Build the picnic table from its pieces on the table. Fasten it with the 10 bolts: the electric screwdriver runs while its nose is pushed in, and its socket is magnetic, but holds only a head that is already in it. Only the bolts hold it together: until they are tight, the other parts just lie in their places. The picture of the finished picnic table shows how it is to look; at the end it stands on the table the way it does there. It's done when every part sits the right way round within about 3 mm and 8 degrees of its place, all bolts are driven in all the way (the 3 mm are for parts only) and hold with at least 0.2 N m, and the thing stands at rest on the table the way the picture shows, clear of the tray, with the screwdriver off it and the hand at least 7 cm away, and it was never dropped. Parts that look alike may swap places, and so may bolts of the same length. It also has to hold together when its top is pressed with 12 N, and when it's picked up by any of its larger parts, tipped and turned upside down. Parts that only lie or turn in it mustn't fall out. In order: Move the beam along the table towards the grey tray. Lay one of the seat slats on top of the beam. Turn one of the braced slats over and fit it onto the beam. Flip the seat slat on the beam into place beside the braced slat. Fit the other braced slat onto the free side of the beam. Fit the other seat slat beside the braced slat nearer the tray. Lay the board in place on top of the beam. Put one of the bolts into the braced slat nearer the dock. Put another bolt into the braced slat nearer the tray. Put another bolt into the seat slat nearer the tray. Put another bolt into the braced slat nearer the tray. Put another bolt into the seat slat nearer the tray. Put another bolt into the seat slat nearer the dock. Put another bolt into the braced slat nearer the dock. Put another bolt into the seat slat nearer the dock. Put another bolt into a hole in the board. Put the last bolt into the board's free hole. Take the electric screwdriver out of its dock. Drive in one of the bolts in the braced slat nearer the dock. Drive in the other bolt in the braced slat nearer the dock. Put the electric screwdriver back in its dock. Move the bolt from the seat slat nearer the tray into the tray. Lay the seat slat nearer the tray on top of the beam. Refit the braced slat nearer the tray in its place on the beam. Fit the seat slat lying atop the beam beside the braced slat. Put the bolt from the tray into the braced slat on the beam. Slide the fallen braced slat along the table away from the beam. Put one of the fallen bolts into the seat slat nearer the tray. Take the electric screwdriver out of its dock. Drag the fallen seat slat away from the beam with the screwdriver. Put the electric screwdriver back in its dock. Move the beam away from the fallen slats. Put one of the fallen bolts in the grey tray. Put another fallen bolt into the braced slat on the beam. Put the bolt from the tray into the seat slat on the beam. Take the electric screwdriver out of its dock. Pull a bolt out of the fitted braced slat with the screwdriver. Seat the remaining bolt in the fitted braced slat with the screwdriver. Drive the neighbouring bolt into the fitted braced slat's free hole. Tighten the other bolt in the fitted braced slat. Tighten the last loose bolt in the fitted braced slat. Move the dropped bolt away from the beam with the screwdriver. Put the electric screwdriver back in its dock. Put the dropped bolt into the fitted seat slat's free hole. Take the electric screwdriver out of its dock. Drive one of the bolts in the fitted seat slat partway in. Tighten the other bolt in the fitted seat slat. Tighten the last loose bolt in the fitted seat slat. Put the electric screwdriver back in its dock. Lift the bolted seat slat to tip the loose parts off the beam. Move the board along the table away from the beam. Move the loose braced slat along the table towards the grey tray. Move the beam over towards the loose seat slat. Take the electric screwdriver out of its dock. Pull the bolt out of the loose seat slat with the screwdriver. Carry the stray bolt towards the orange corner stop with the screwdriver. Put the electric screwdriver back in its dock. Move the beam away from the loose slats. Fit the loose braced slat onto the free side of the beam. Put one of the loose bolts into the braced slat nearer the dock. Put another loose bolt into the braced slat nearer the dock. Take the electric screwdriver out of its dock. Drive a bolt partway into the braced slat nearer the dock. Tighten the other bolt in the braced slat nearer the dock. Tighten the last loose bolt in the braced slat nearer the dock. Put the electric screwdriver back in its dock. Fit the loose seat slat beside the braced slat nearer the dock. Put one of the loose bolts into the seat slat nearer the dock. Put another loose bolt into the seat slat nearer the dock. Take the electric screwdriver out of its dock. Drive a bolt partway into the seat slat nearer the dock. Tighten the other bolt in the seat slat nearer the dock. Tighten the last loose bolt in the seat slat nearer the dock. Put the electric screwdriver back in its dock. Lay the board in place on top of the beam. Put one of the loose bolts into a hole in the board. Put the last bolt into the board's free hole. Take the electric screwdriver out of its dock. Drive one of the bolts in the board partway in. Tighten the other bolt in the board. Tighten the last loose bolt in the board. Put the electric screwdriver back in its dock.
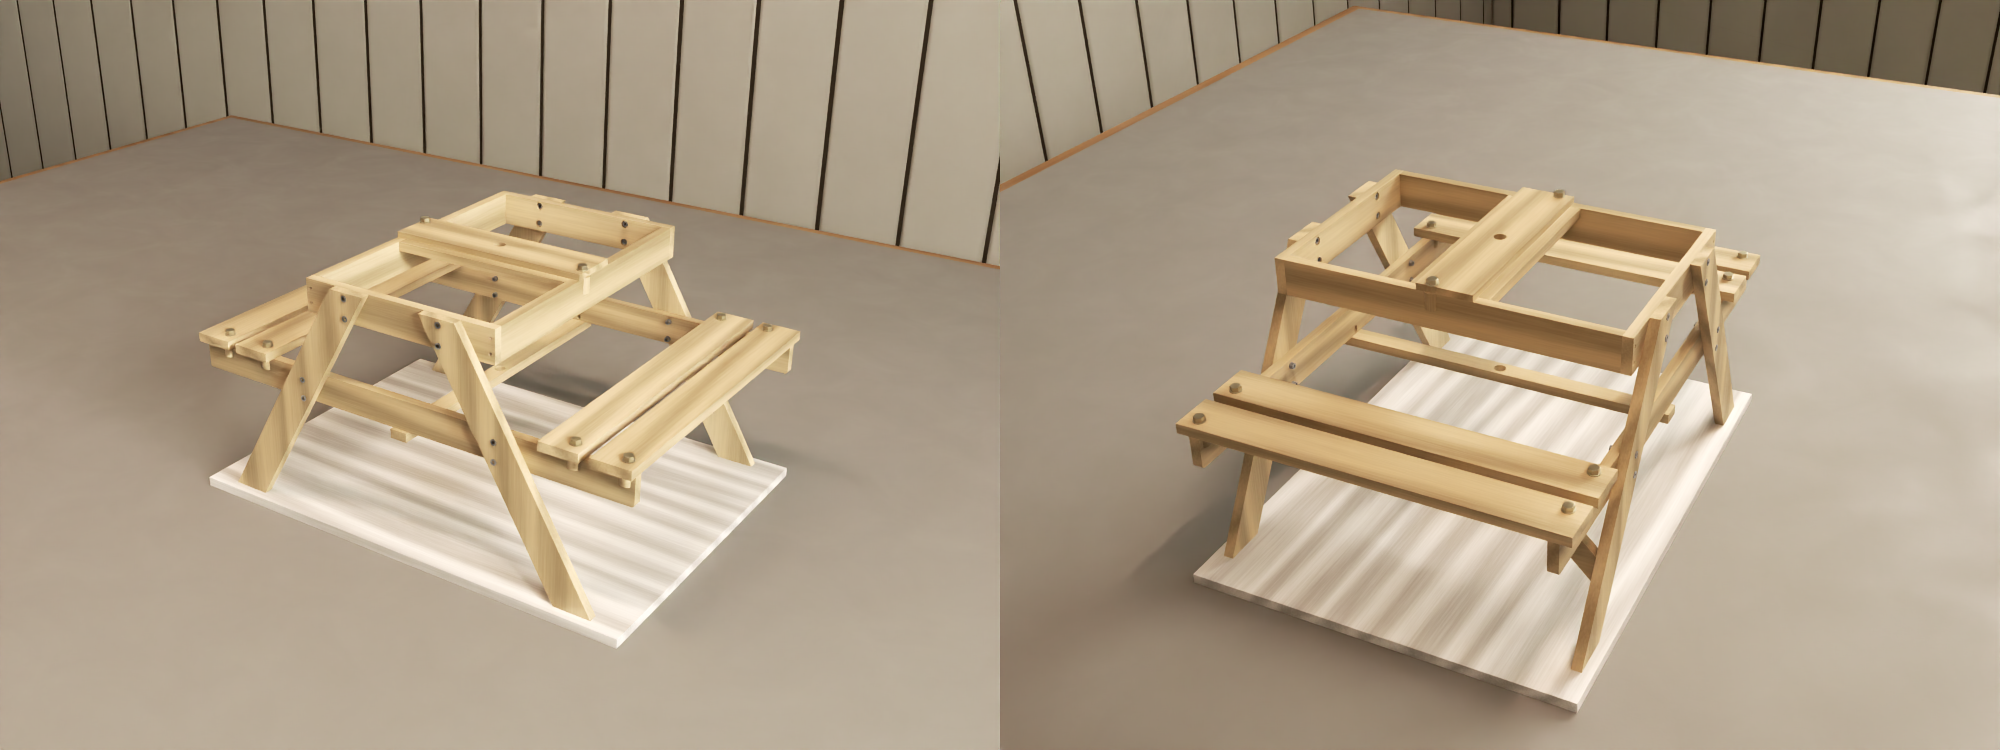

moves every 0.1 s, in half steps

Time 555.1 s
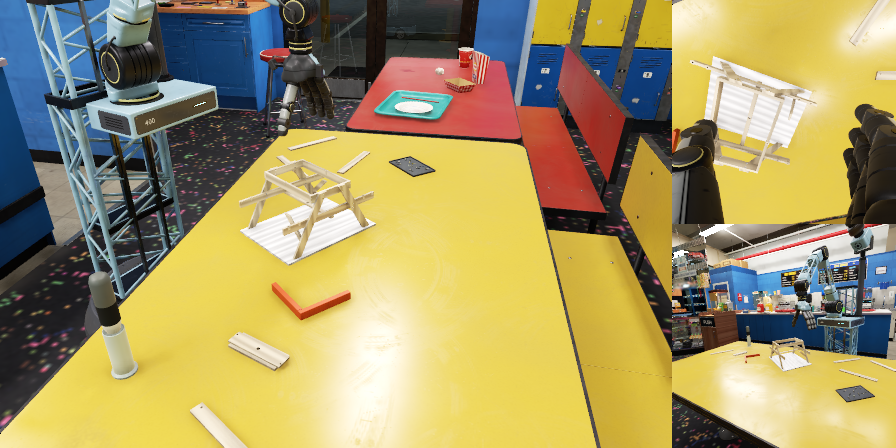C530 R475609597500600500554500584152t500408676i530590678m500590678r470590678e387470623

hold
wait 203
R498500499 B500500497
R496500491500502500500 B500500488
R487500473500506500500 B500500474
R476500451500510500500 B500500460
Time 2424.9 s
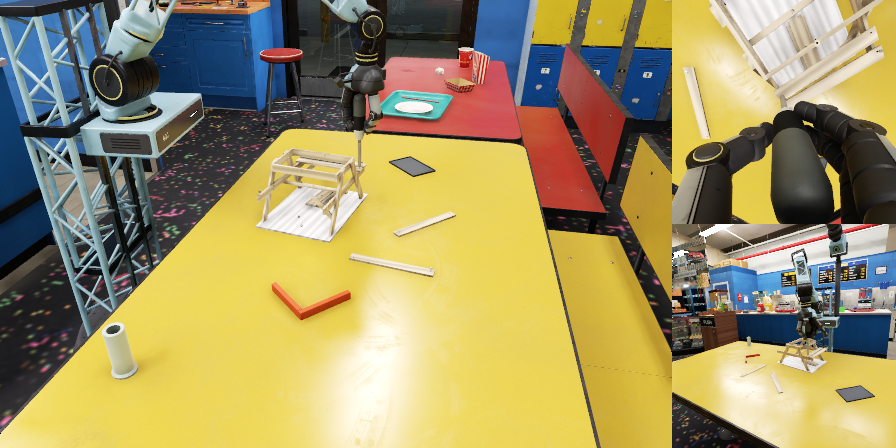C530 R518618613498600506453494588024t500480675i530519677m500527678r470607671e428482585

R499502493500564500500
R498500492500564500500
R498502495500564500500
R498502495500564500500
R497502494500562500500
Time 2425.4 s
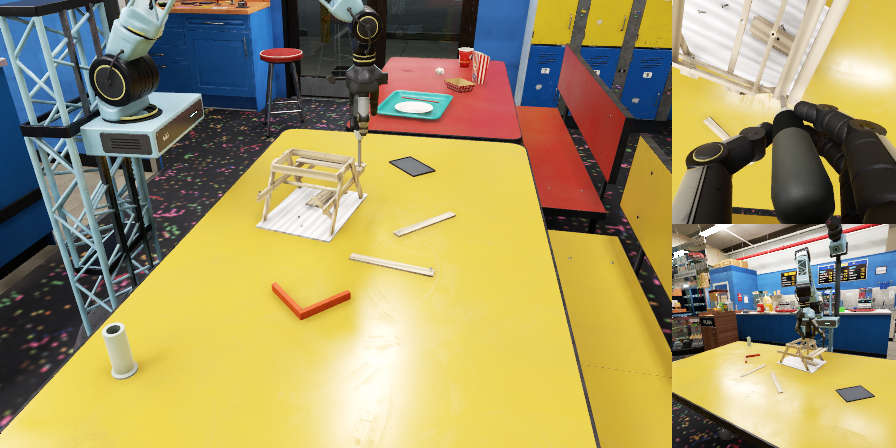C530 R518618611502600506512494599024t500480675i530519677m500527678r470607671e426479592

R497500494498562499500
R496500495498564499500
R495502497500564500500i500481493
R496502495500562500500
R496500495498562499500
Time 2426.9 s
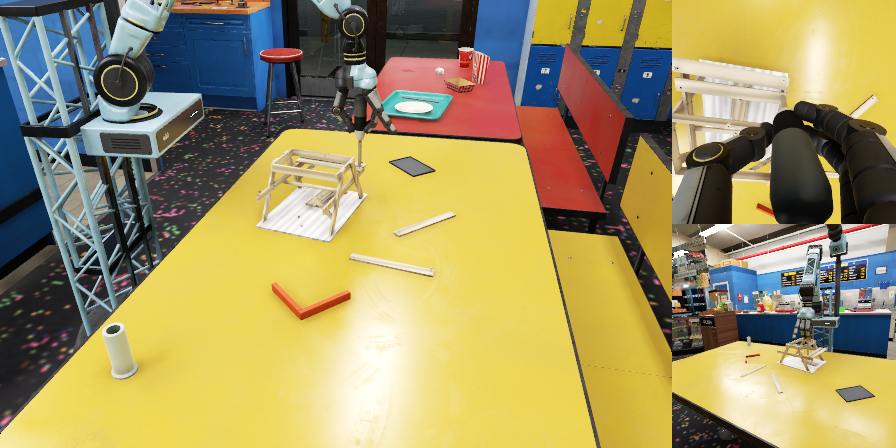C530 R513618610506600497596494471024t500480675i530519677m500527678r470607671e421475615

R494502503499562502500
R495502504499562502500
R494502506499562502500
R496502507499562502500
R498502508499562502500
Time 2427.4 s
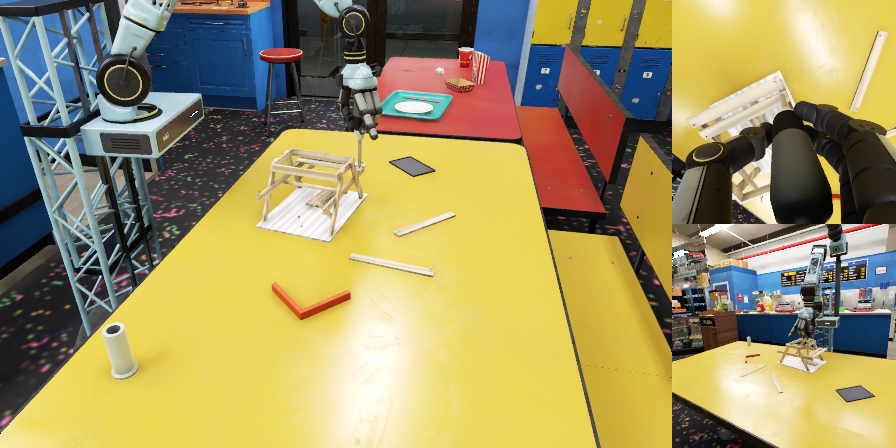C530 R512618611502600495558494419024t500480675i530519677m500527678r470607671e421476623

R498502508499562502500
R499502506499562502500
R501502507500562500500
R502502508500562500500
R501502507501564503500t500524489
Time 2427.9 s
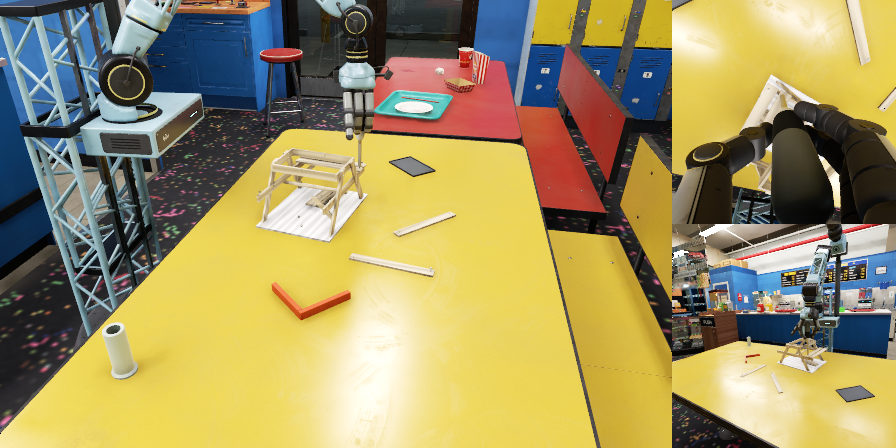C530 R512618613499600494502494400024t500480675i530519677m500527678r470607671e422478631

R502502505501564503500
R504502505500562500500
R503502506500562500500
R503502506499562502500
R506502506501562503500
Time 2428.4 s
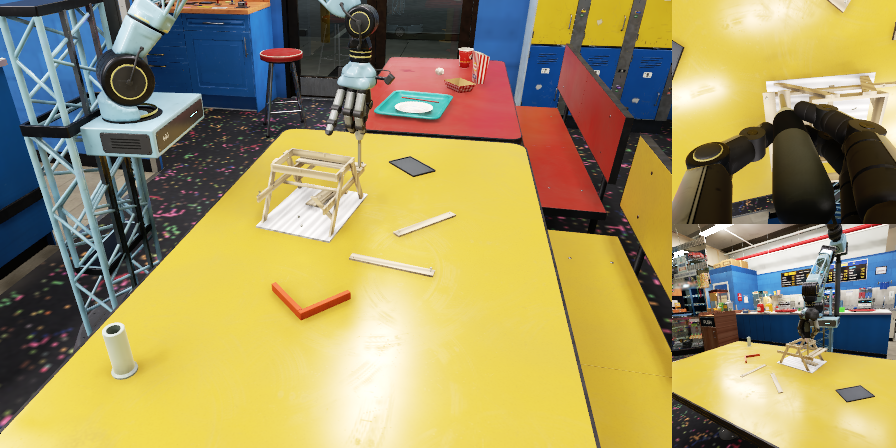C530 R513618615495600496445494417024t500480675i530519677m500527678r470607671e424482638

R506502506502562501500
R505502503500562500500
R505502503500562500500
R506502501500562500500
R504502500502554501500
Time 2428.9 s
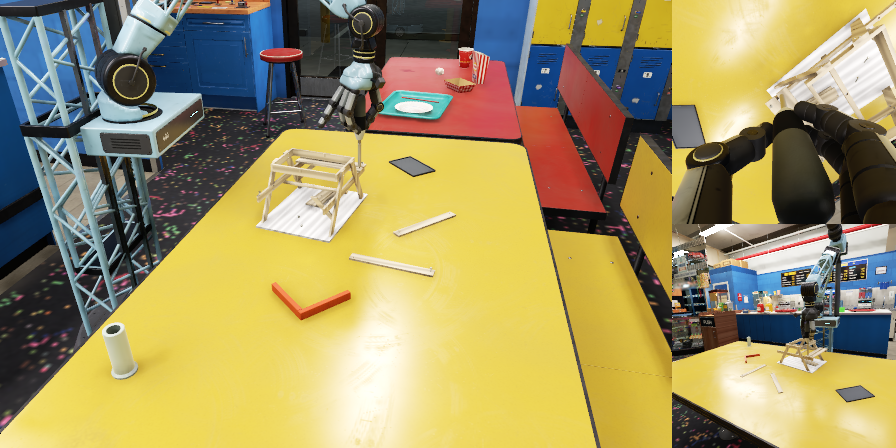C530 R515618615494600499408494461024t500480675i530519677m500527678r470607671e426485644

R503502499502532501500
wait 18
Ri500481492
hold
hold
hold
hold
hold
hold
hold
hold
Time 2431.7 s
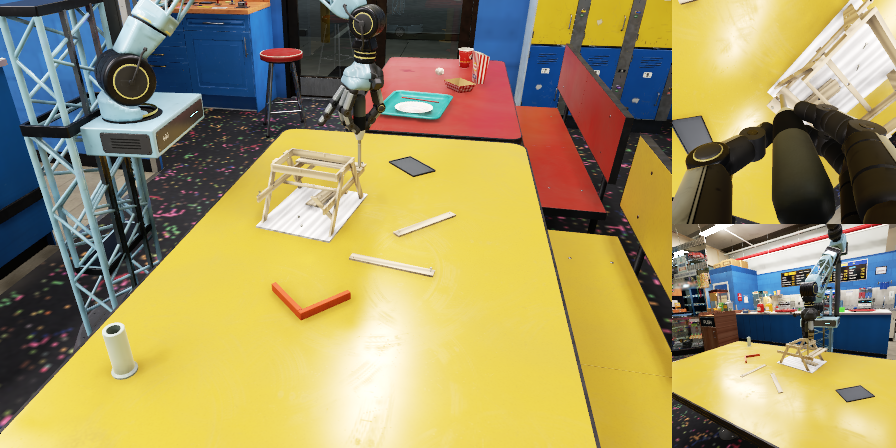C530 R515618615494600500405494470024t500480675i530519677m500527678r470607671e427486645

hold
hold
hold
hold
hold
hold
hold
hold
hold
hold
hold
hold
hold
Rm500479492
hold
hold
hold
hold
hold
hold
hold
hold
hold
hold
hold
hold
hold
hold
hold
hold
R500500500
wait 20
R500498500
hold
hold
hold
hold
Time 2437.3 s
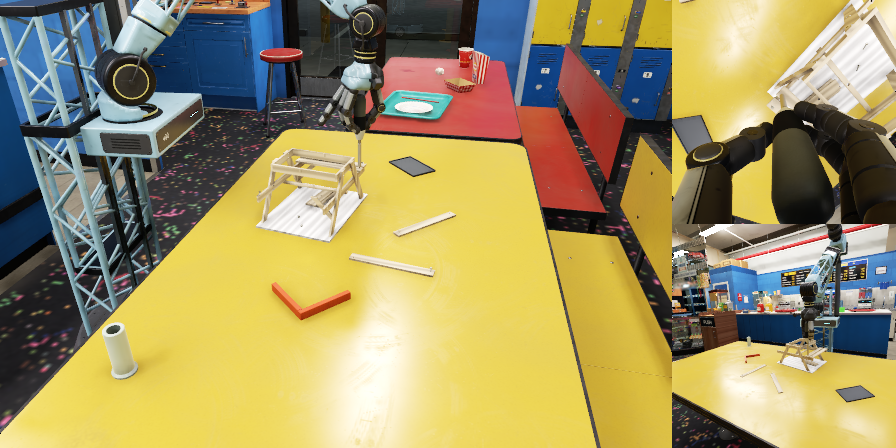C530 R515618615493600500405494469024t500480675i530519677m500527678r470607671e427486645

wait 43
Rt500524490
hold
hold
hold
hold
hold
hold
hold
hold
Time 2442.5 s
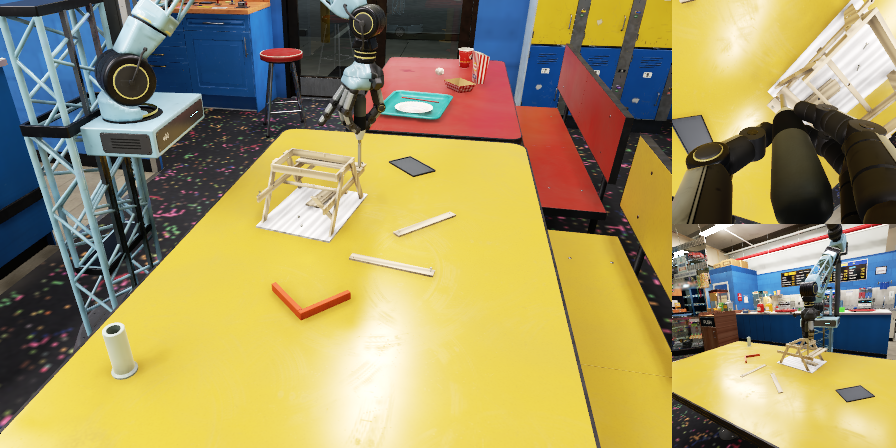C530 R515618615494600500405494469024t500479675i530519677m500526678r470607671e427486645

hold
R498496499
hold
R500496500t500524489
hold
hold
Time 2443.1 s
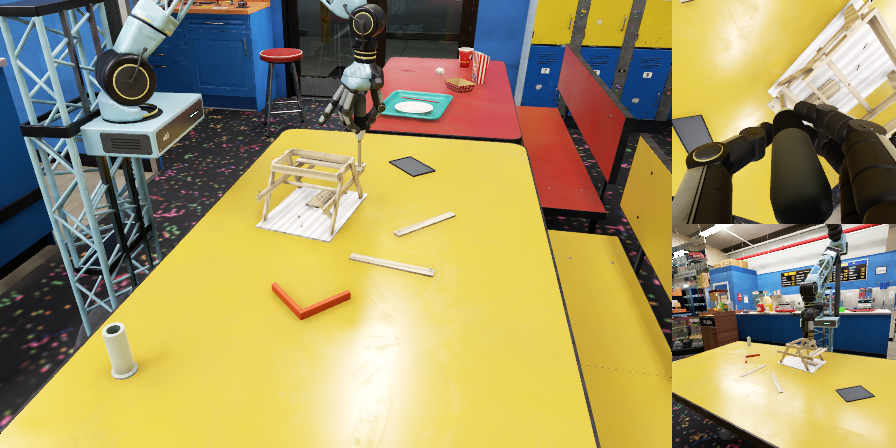C530 R515618615494600500405494469024t500479675i530519677m500526678r470607671e427486645

hold
hold
hold
hold
hold
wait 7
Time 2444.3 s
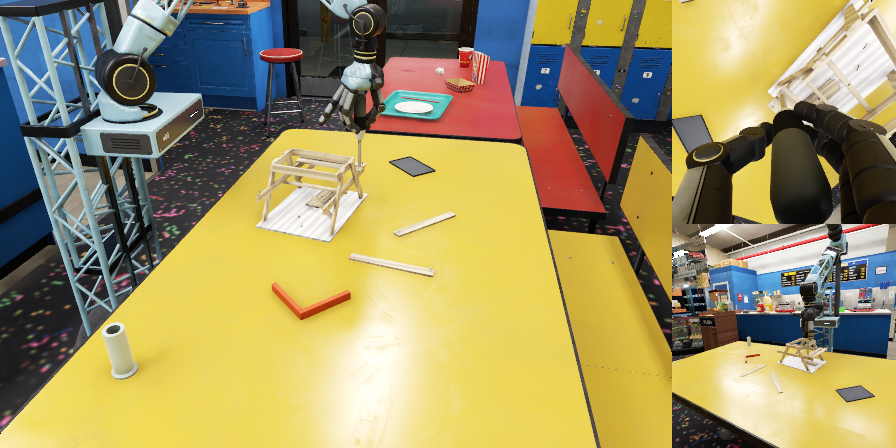C530 R515618615493600500405494469024t500479675i530519677m500526678r470607671e427486645

hold
hold
hold
hold
hold
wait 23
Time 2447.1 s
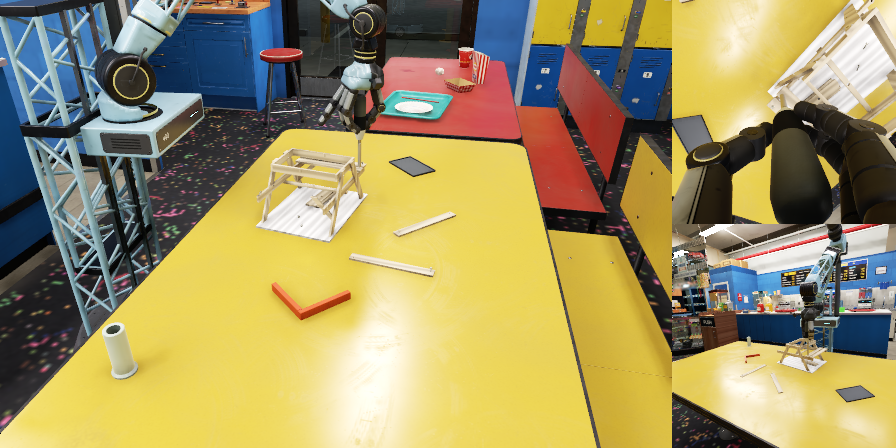C530 R515618615493600500405494469024t500479675i530519677m500526678r470607671e427486645

R496498503496500498500
R485500510490500488500e467488528
R474502520484500480500
R466504525479500475500e431470536
R466508525480500474500
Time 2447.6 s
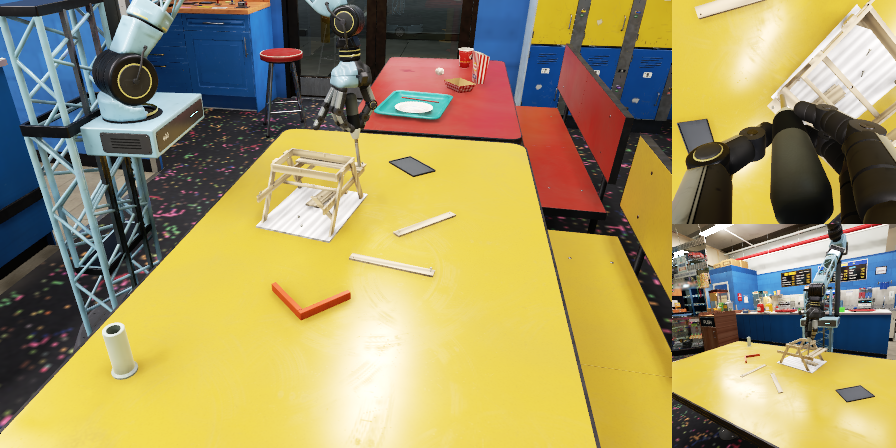C530 R510619619509599488405505469024t500479675i530519677m500526678r470607671e417482651

R467512523478500473500e434484542
R466516525476500473500e438492548
R473512522482500479500
R485504510
R496496503496500498500
